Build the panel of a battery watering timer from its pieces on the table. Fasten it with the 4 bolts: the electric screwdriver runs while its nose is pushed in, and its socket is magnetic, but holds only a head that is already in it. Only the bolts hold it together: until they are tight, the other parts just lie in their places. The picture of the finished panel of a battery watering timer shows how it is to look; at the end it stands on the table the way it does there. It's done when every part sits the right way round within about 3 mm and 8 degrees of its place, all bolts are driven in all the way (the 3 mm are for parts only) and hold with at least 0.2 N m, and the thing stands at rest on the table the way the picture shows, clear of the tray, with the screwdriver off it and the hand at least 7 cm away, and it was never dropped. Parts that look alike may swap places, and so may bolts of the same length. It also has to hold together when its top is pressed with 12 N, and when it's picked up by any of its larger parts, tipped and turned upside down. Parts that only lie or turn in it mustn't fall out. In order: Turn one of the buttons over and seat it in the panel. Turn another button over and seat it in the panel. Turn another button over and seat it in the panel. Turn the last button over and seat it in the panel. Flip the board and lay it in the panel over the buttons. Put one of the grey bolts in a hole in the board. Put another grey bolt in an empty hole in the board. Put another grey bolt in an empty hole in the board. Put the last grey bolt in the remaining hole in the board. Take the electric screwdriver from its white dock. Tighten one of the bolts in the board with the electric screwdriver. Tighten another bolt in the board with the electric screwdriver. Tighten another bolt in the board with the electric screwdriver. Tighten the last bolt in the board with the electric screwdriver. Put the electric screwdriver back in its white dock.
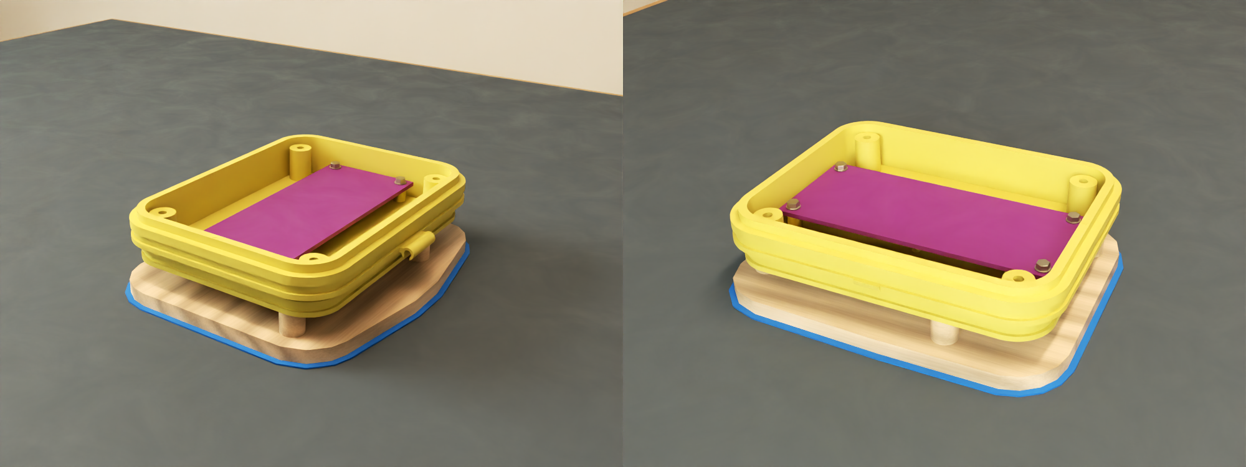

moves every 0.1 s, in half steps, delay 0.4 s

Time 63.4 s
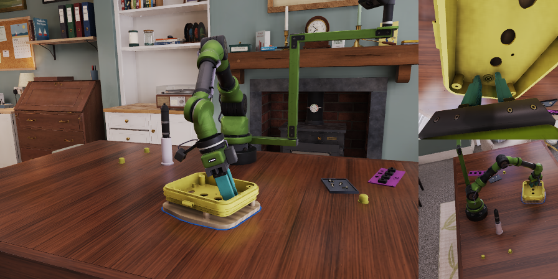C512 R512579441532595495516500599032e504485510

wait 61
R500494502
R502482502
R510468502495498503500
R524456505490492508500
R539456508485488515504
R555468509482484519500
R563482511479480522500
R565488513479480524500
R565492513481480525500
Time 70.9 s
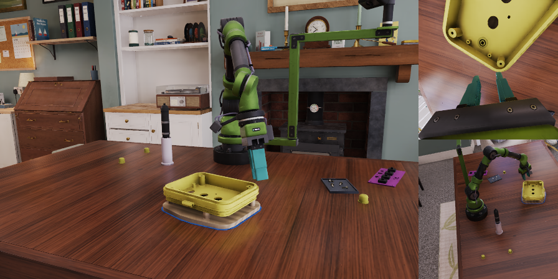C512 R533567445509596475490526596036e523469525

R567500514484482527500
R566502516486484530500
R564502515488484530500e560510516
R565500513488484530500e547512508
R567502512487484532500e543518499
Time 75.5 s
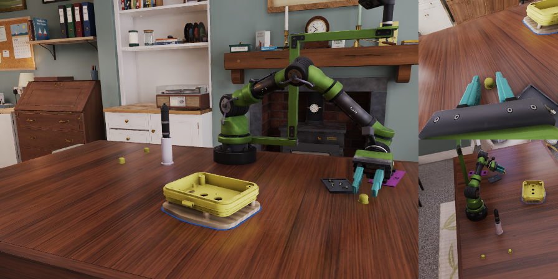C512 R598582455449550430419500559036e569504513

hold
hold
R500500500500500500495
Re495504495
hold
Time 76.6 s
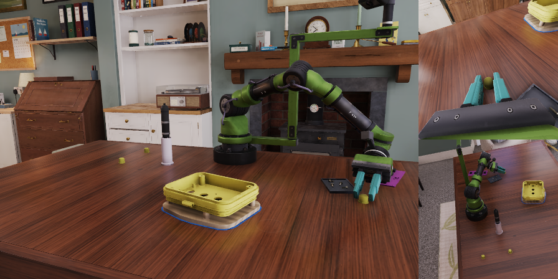C512 R597583455449550430419500559026e568507511

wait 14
R500496500
R500486500
R495480505505500497500e479482494
R483480513513500488500
R474486519519502479500
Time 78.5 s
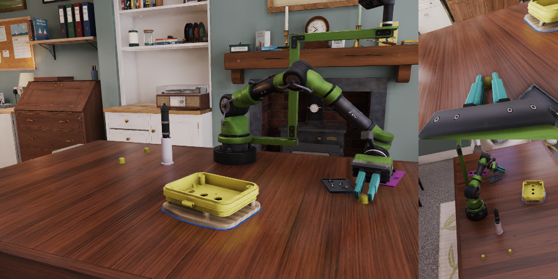C512 R597583454449550430419500559021e568506511

R471492523522504474500
R469496524524504474500
R469498524526502475500
R469498524526502475500
R469498524526504475500e415484487
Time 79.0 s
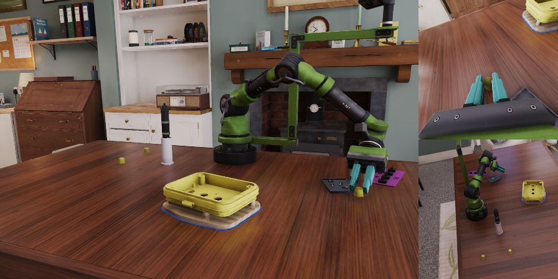C512 R593579458455562436420503560021e555497507

R469500524526504475500
R469500524526504475500
R469500524526504475500
R469500524525504477500
R469502522525504477500e417512497
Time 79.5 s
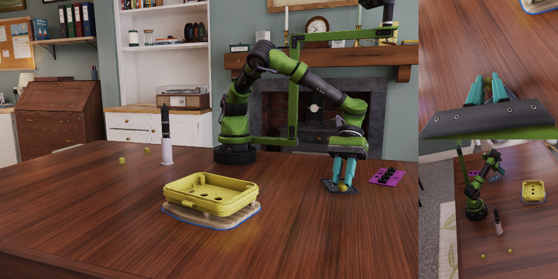C512 R585578465472585455423509563021e532491504

R469502524525504477500
R469502524527504477500
R469502524527504477500
R469502524527504477500
R471502525527504477500
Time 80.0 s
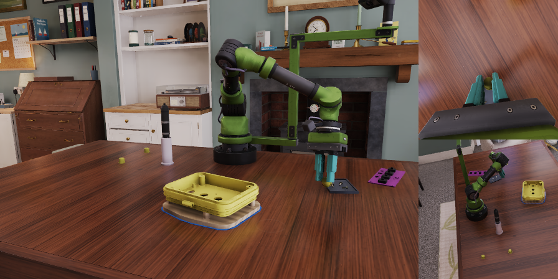C512 R576578471493597477428511568021e509492504

R471504525527504477500e429544510
R471508525527504477500
R471510525529504477500
R469510524529504479500
R469512522527504479500
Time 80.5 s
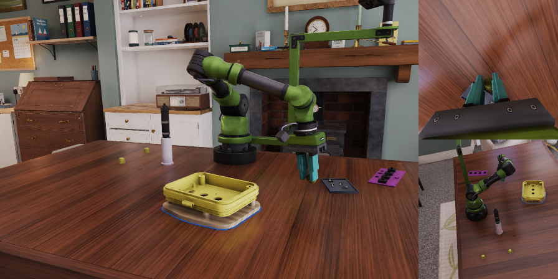C512 R567579478515599503433508574021e488501507

R471518521524504480500
R478520516519502488500
R491518506
R498516502
R500510500500500500500
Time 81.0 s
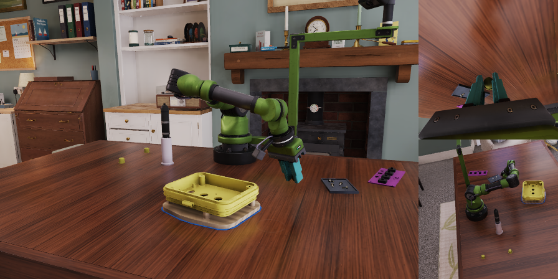C512 R559582485536589527437502578021e474514511

R500504498500500500517
R500502498
hold
hold
hold
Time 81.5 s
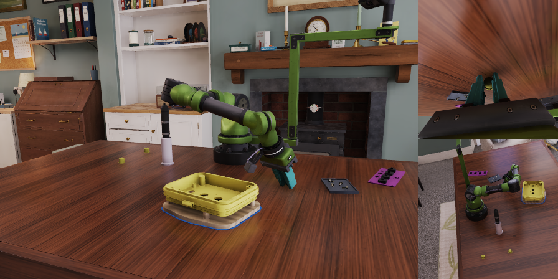C512 R557586486540586532437500578021e473517511

hold
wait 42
R500500502498500502500
R502500502494500507500e502494500
R502498500489500514500
R502498498481500521500
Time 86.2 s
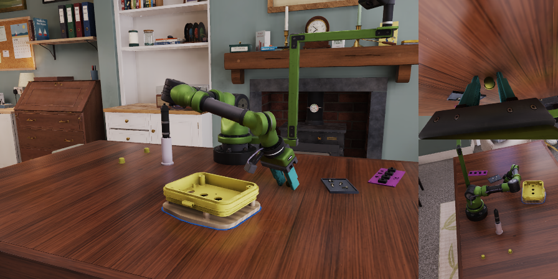C512 R557586486540586532437500578038e473517511

R500498498478500526500
R500496500478500526500
R502496502478500526500
R502498502478500528500
R500498502478500528500
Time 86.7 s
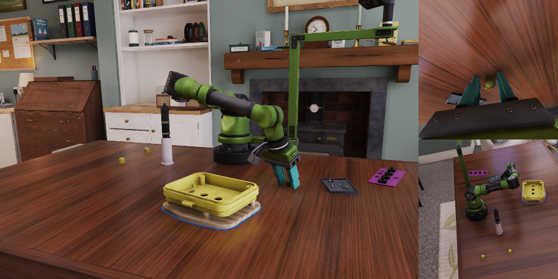C512 R557586486525595520437500578038e477508510

R500498500478500528500e554458495
R502498500478500528500
R502498502478500528500
R502498502476498528500
R502498500476498526500
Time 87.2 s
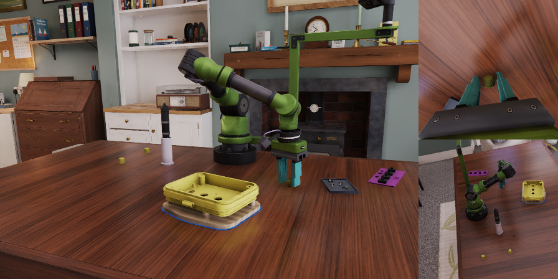C512 R557585487499600499437500578038e491494509

R500498502478500526500
R500498502478500528500e571490494
R502498500478500528500
R502500500478500528500
R502500500478500528500
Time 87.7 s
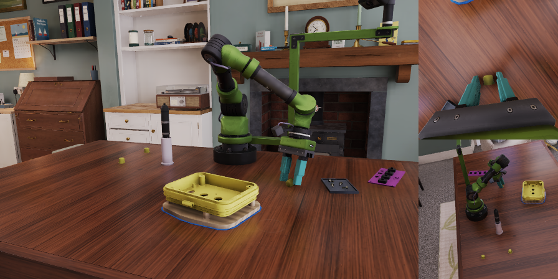C512 R557584487474594477437501577038e510486508

R502498502478500526500
R500498502478500526500
R500500502478500528500
R502500502478500528500
R504500503479500524500
